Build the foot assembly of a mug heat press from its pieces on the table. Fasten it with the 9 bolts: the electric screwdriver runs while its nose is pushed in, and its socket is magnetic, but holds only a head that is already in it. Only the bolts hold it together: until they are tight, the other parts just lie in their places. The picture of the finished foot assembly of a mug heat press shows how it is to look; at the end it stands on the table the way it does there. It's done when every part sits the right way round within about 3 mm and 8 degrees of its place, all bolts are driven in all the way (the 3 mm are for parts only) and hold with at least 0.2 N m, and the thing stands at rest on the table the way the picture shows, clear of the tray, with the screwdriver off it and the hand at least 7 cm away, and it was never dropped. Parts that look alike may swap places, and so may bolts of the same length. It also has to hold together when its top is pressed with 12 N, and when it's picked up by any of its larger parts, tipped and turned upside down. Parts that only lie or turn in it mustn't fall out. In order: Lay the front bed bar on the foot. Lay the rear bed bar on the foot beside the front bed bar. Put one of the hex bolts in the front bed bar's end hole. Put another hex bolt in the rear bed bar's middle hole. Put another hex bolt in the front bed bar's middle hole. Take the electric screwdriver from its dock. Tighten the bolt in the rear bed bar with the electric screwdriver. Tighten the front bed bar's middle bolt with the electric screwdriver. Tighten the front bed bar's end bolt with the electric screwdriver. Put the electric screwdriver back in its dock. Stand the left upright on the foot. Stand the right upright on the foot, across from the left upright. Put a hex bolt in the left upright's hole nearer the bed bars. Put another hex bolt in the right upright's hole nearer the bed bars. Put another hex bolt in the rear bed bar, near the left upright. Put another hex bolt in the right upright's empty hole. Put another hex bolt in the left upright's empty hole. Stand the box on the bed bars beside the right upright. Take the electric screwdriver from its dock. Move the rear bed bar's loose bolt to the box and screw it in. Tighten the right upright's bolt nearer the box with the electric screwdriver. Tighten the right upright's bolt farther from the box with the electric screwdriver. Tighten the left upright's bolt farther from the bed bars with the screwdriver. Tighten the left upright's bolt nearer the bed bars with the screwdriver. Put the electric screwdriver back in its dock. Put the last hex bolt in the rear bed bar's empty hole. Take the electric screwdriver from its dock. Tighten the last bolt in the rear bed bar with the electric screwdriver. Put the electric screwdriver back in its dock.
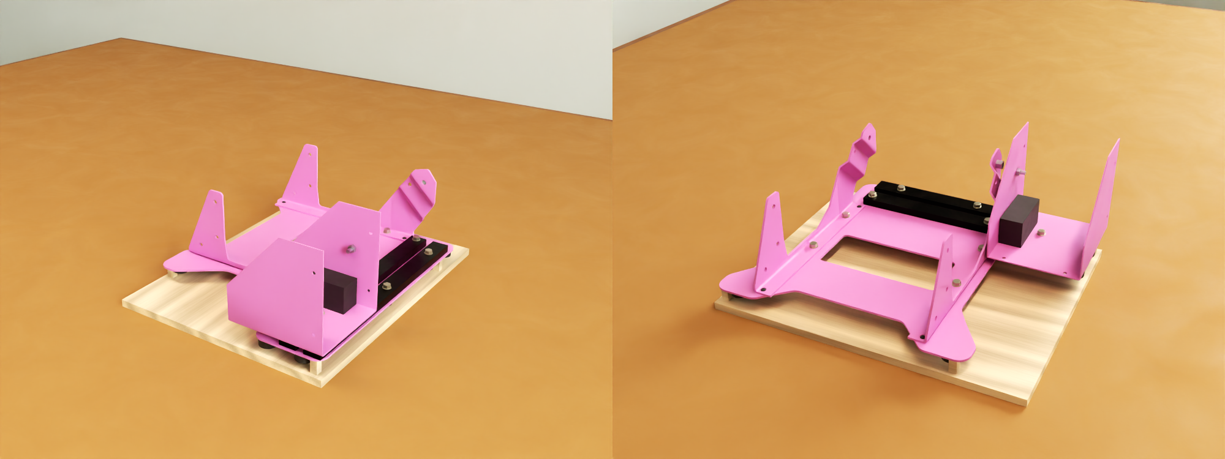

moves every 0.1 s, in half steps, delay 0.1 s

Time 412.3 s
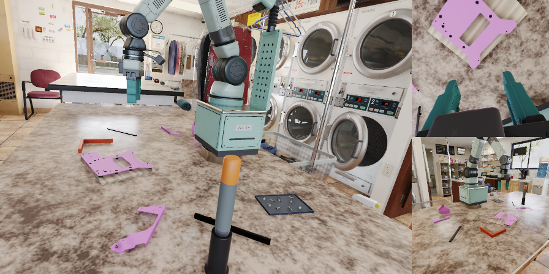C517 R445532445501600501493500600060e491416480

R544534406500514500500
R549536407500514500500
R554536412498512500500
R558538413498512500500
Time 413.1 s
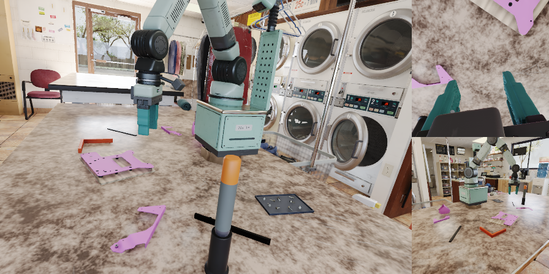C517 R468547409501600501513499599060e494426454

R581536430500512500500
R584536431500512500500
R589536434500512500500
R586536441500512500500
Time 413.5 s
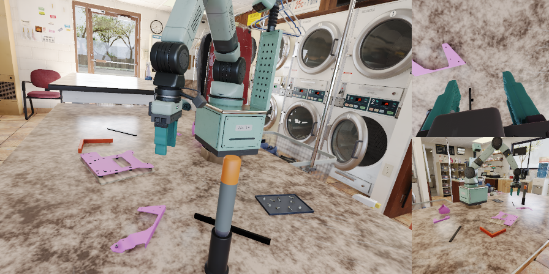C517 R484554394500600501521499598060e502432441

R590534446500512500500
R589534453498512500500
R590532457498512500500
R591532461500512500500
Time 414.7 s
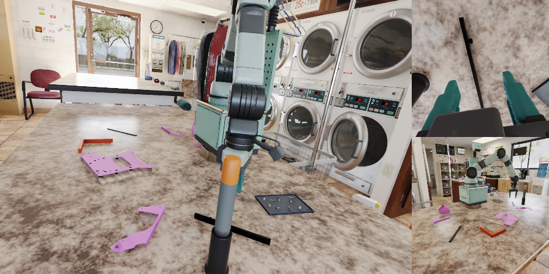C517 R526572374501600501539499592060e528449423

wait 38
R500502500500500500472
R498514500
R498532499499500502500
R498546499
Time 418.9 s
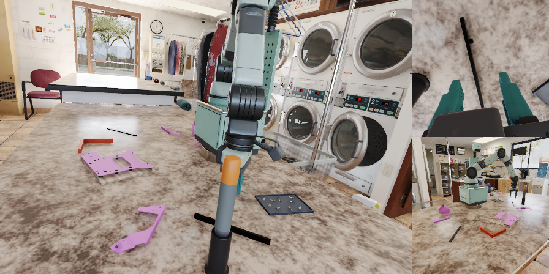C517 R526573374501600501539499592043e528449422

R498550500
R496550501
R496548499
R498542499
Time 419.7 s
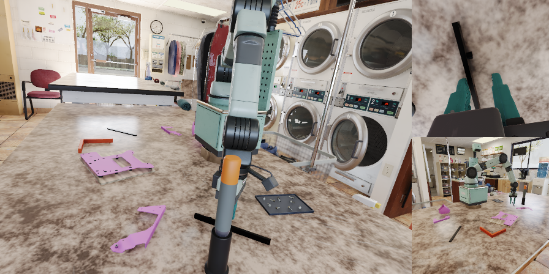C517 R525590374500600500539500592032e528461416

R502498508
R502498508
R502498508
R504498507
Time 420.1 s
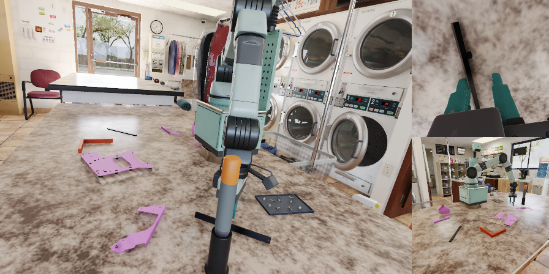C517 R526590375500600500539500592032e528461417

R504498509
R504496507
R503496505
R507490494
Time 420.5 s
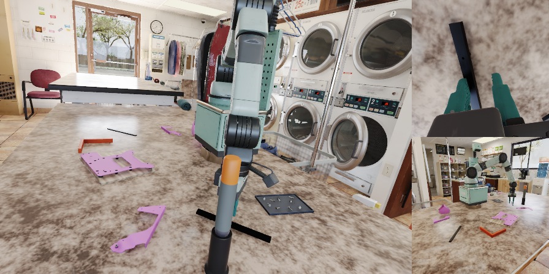C517 R526589377500600500539500592032e529459417

R511486485
R509484479
R507488480
R504492484
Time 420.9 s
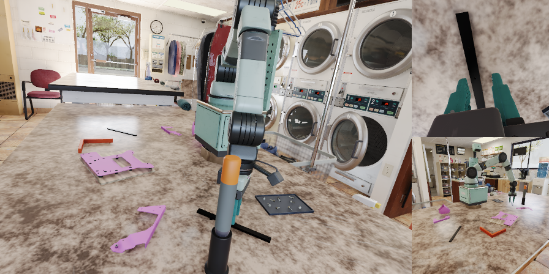C517 R528587374500600500539500592032e530459418

hold
hold
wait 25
R500502500500500500494
R500510500501502504500
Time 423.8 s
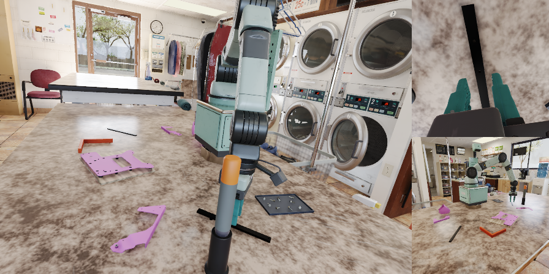C517 R529586373500600500539500592032e531459417

R500518500501506506500
R502522500501506506500
R500520500501504504500
R502514500
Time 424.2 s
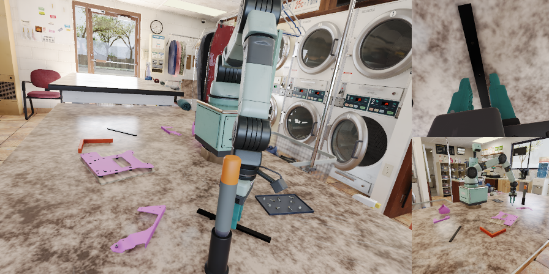C517 R529589372496600501542500591026e534462416

R500508500
R500504500
hold
hold
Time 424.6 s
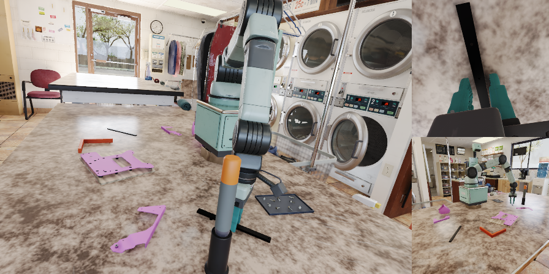C517 R529591373496600501542501591026e534463416

R500500500500500500474
hold
hold
hold
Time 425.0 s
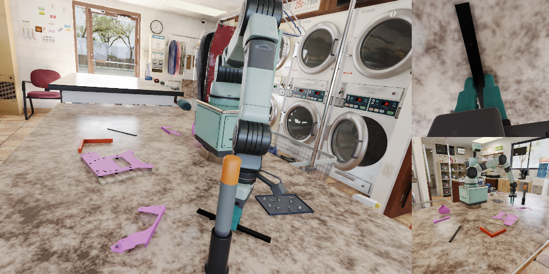C517 R529591373496600501542500591013e534463416

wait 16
R499488502
R495472505
R477466514500502500500
R455472526500504500500
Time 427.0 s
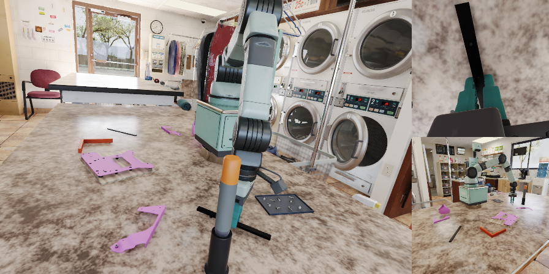C517 R528588373496600501542501591013e534461417

R431484538498506499500
R415490548498508499500
R407494555498510499500
R403492557496510499500
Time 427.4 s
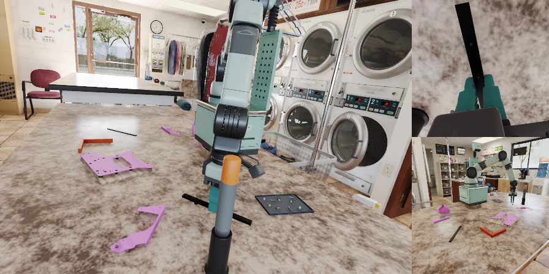C517 R515584380497600500546502589013e525454420

R404492559496510499500
R406494559496510499500
R407494558496510499500
R409492556494510501500
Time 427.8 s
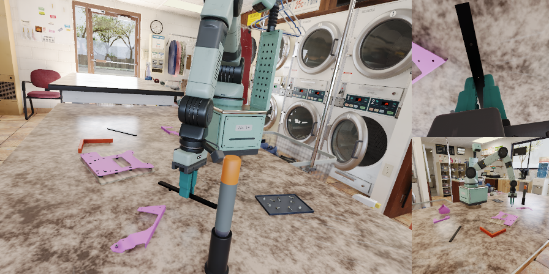C517 R495583392497600497552504585013e509449425

R408492554494510501500
R406492553494512501500
R406494553496512501500
R402494554497510503500
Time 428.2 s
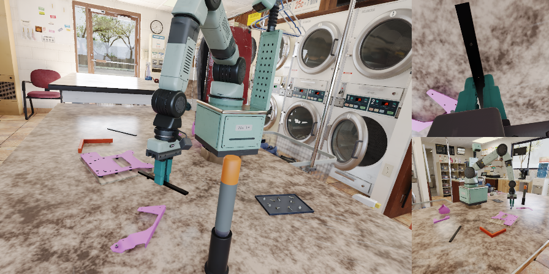C517 R476581403497600493559508581013e493447433

R402496554495510503500
R399498558495510505500
R401498558495510505500
R404498553497510503500
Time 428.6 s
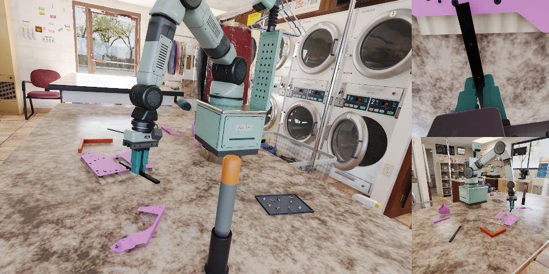C517 R456580415494599490564512576013e478446444

R404494551497510503500
R400494552497510505500
R403494556497510505500e448508565
R406494561497510505500
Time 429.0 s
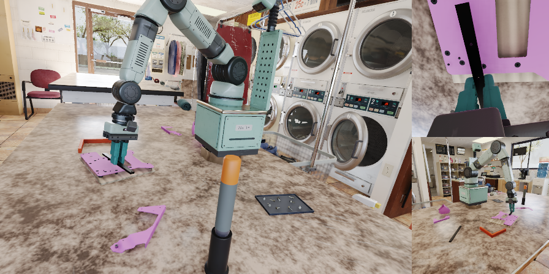C517 R436579425490599488569515571013e466447455

R416498558497508505500
R428506551499506504500
R450516537
R474524519
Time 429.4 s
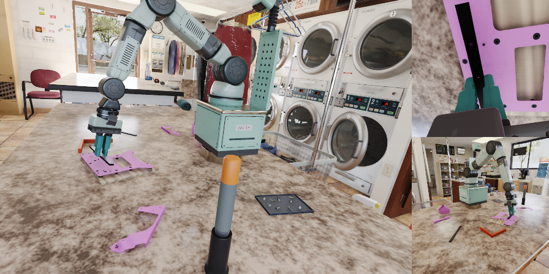C517 R418579437487598487573518566013e457450467

R491520504
hold
hold
R500500500500502500500
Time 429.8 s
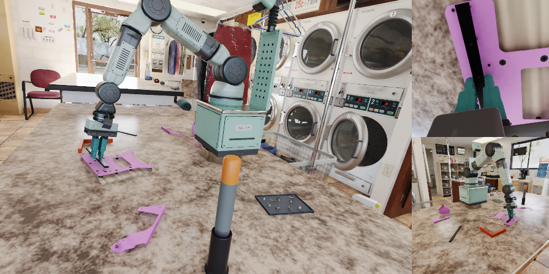C517 R414583439486598487573519566013e454453469

hold
hold
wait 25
R500502500
R500504500
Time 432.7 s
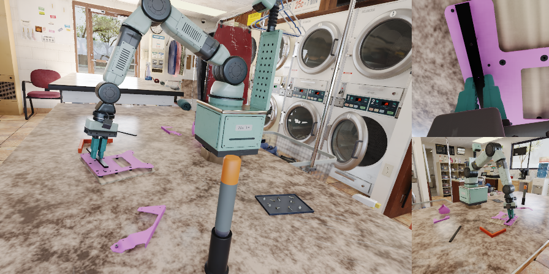C517 R414583439486598487573519565013e454453468

R498506500
R498508500
R498508500
R500506502
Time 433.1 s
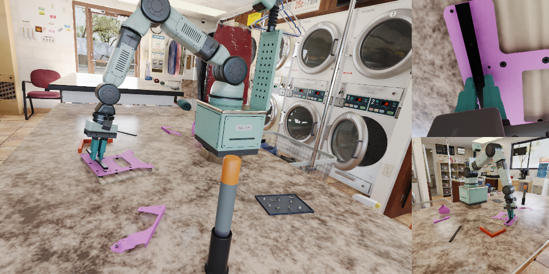C517 R414585439486598487573519565013e454454468

R500504502501500498500
R500504502505500495500
R500504500510500489500
R500502498513500486500
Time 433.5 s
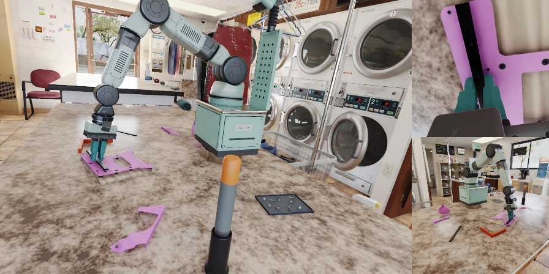C517 R414586440489599490574515566013e453456468

R500502498513500484500
R500504498511498487500
R498504500508498490500
R498504500505500495500
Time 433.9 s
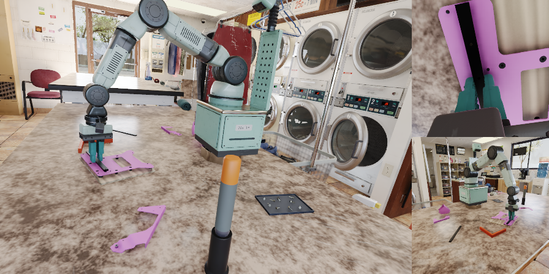C517 R414586439499600498574502567013e453459465

R498506500
R500506498
R500504500
hold
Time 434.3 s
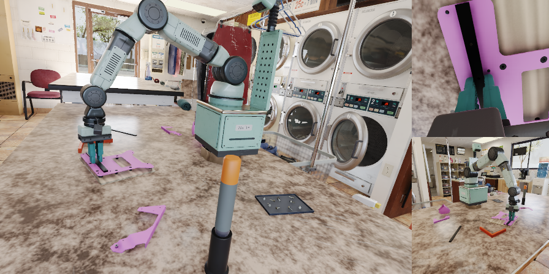C517 R414587440500600500575500567013e453461464

R500502500
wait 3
R500502500500500500514
R500502500500500500512
hold
R500502500
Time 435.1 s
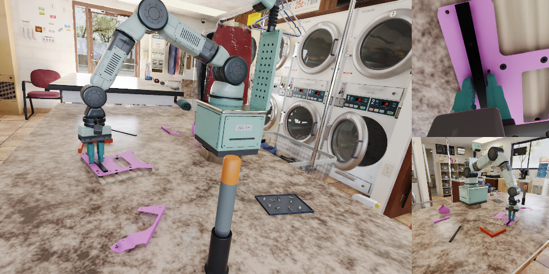C517 R414587439500600500574500567027e453461464

R500496500
R498488500
R498476500
R502466501
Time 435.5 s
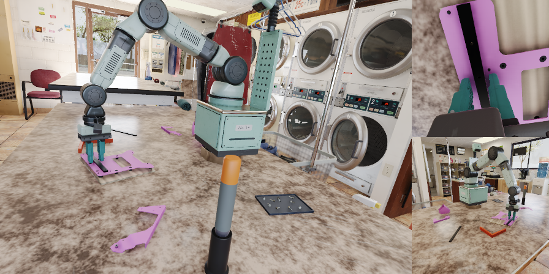C517 R414586440500600500575500567025e453460464

R502464501
R500464500
R500474498
hold
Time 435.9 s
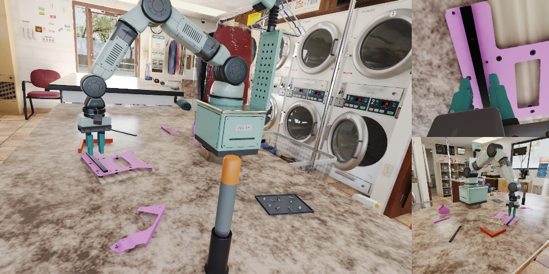C517 R414578440500600500574500567025e455455465

R500498500
hold
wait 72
R498496523500498500500
R495494553500494500535
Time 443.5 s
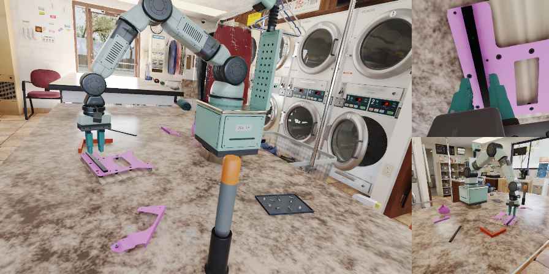C517 R414578440500600500574500567025e456454466

R489492585500490500500
R485492603500488500500
R483492612500488500500e484484582
R486492607500488500500
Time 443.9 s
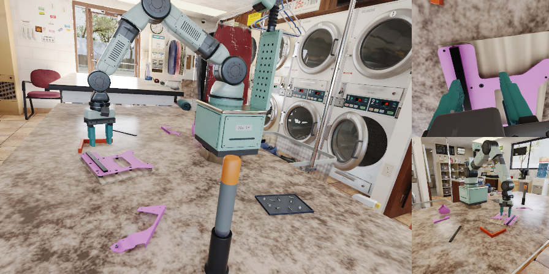C517 R411576458500600500569500572058e453450476

R488492606500486500500
R487490611500486500500
R488492608502488500500
R490494606502488500500
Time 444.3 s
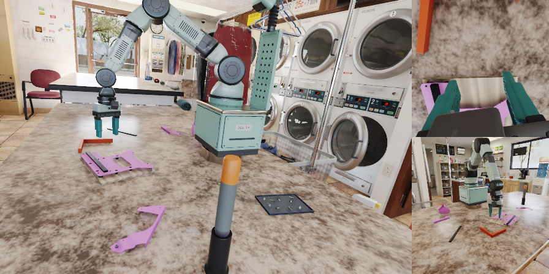C517 R408574480500600499562501578060e451448493

R487492604500486500500
R483488603500488500500
R478488602500488500500e506504579
R479490606502488500500
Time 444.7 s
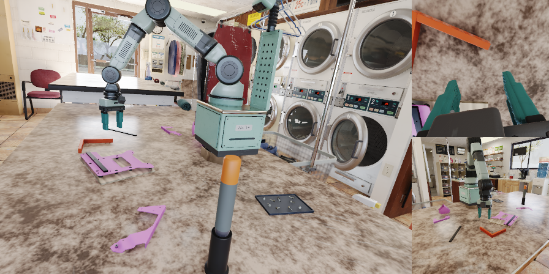C517 R405572502500600500555500584060e452447508

R482492608502488500500
R482492608500488500500
R481490614500488500500
R481488614500490500500
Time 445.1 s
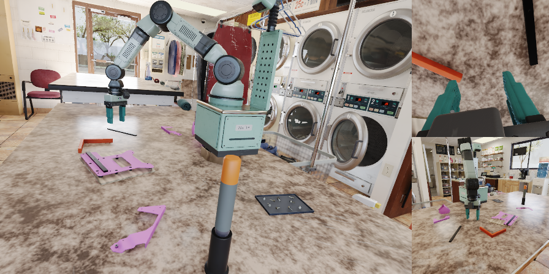C517 R401570524500600500547500588060e453449523

R484490609500490500500
R489494602500490500500
R494504582500492500500e511524551
R498514548
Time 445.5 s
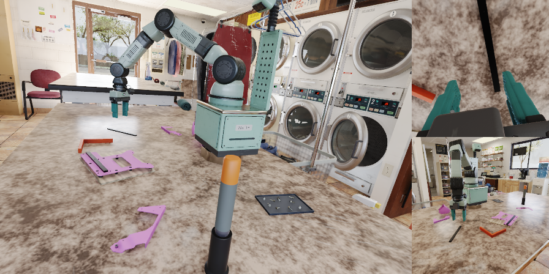C517 R398569546501600500541500591060e456453537

R500514523
hold
R500502502
hold
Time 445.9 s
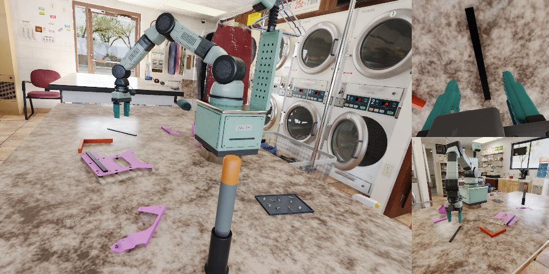C517 R398571550500600499540500592060e457456541

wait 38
R500502500500498500466
R500514500
R498530500
R498544500
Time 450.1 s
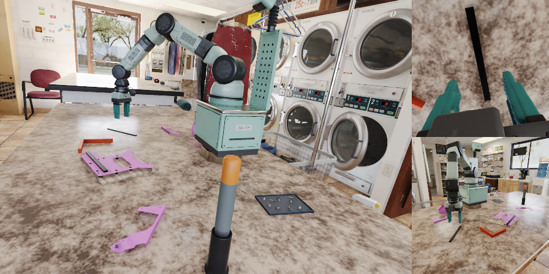C517 R398572550500600500539500592059e456457541

R498550500
R500552498
R500550498
R501546498
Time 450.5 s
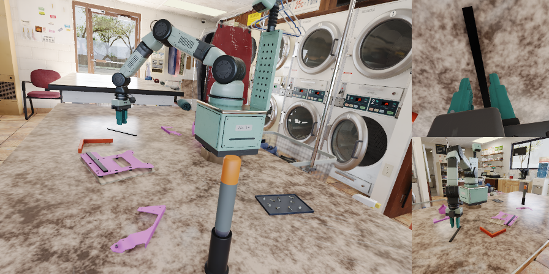C517 R398582550500600500539500592026e453464542

R501538498
R500528498
R500520500
R500510500
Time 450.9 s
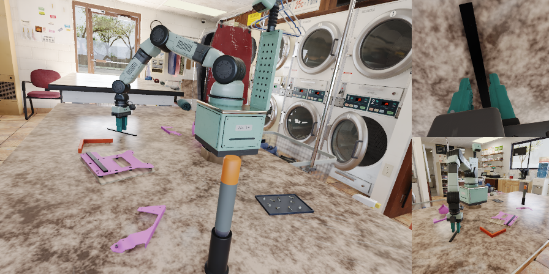C517 R398590550501600500539500592026e451470542

hold
hold
R500500500500502502474
hold
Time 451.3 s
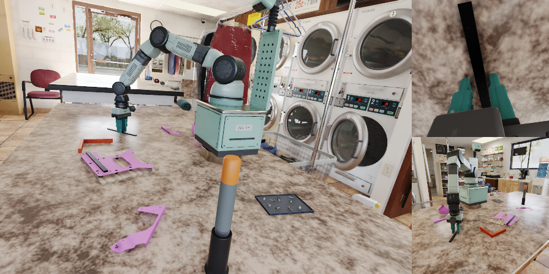C517 R398591550500600500539500592026e450470542

R500500500500500500500
hold
hold
hold
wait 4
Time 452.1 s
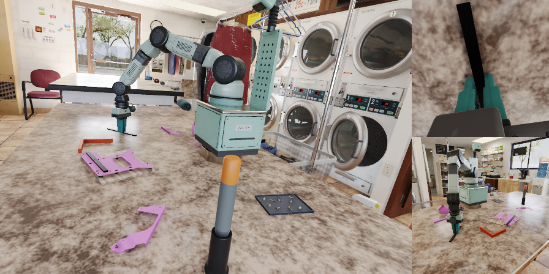C517 R398591550500600500540500592013e450470541

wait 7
R500492498
R501476496500498500500
R500462485500490500500
R503460462500476498500
R505466439501462498500e503466481
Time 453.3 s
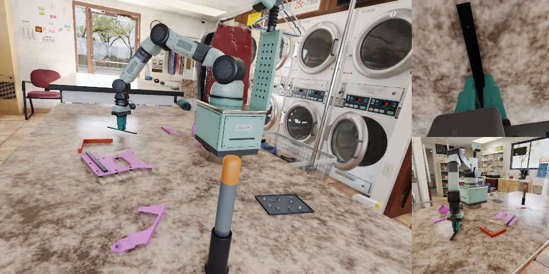C517 R398587549500600500537500593013e451467541

R507472422501452498500
R509478413499446496500
R511482413499444496500
R511484413499442496500
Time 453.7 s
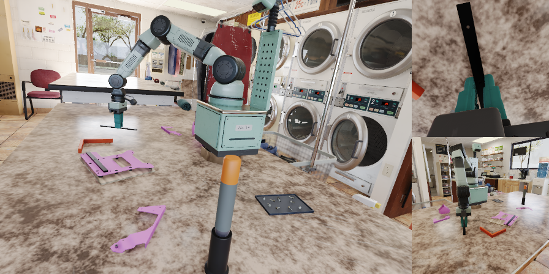C517 R400581534502600500506500600013e452460536

R511484413499444496500
R510484411499442496500
R511484413499442496500
R511486415497442497500
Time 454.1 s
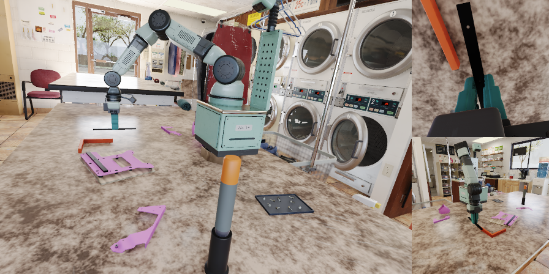C517 R402577516504600501465500594013e451456528

R510488419497444497500
R512488418497444497500
R511488421500444498500
R509488421500444498500e491504473
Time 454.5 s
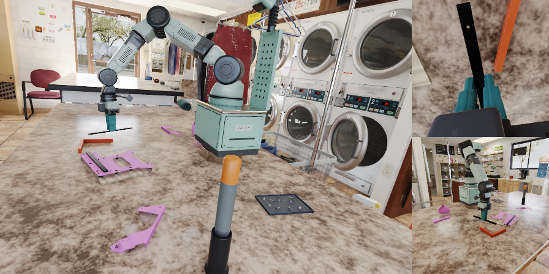C517 R404575498506600501430503572013e449455521

R508490418499442496500
R508494418497442495500
R507494420497442497500
R507496420497442497500
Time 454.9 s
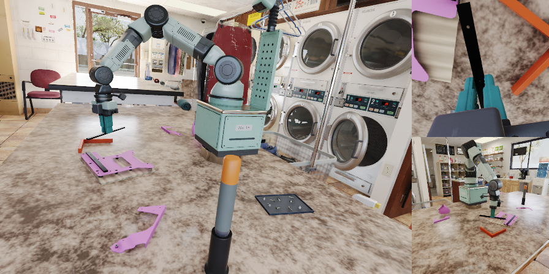C517 R406573482507600503407506538013e447456515

R505500422499444496500
R505504420499444496500
R505506420497444497500
R505506420497442497500
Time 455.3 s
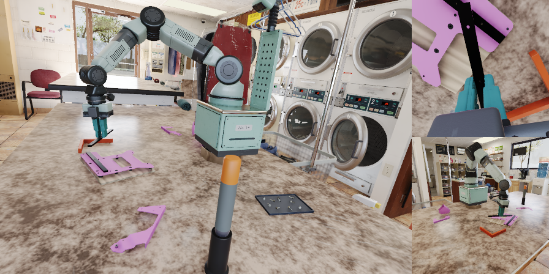C517 R408573465509600505400509497013e445460507

R509508419499442494500
R510508417499442494500
R509508419497446497500e488538453
R507512428497452497500
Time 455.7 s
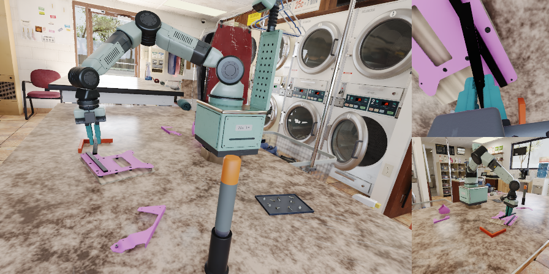C517 R409574449510599507411512457013e442467497

R503526446500464498500
R500536467500478498500
R500538484
R499530496
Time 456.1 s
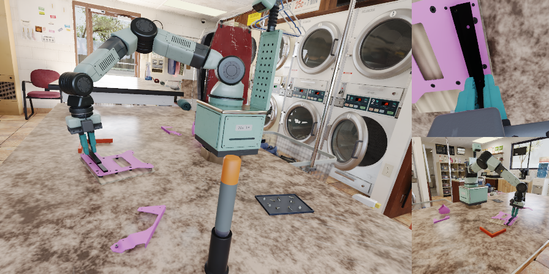C517 R410579437510599509426513434013e440475489

hold
hold
hold
hold
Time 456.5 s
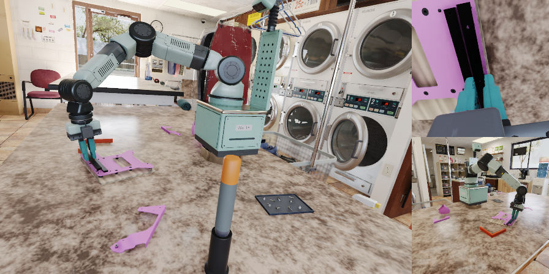C517 R410583436510599509426513434013e440478488

hold
hold
hold
R500500500500498500500
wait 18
R500502500
R500506500
